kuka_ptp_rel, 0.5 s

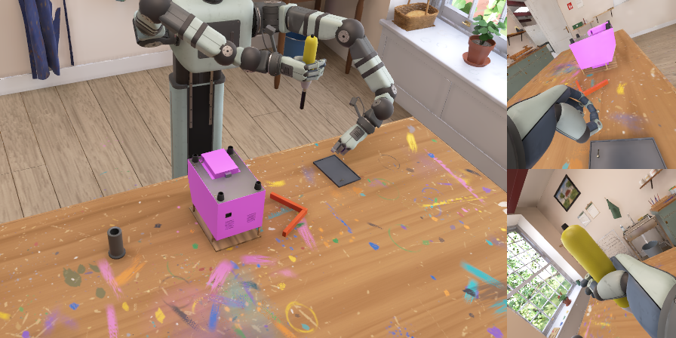R joints 132 11 46 97 -21 26 42, 558 152 482, 2 100 4, 100 -2 0, 0, tips 12 48 97, 18 37 103, 4 32 100, -10 37 100. L joints 105 33 -3 61 -61 -47 -33, 511 276 120, -35 -30 -89, -58 81 -5, 0, tips 15 -34 90, 17 -45 91, 5 -37 53, -8 -36 47. Torso joints 725. Base. Camera 1753 -579 1218, -71 32 -63, 37 93 7

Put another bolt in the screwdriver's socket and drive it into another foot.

R: GRIP(0.4)
L: PTP_REL {A1 -2.45, A2 3.31, A3 9.10, A4 -2.39, A5 2.70, A6 -3.94, A7 10.47}
L: GRIP(0.4)
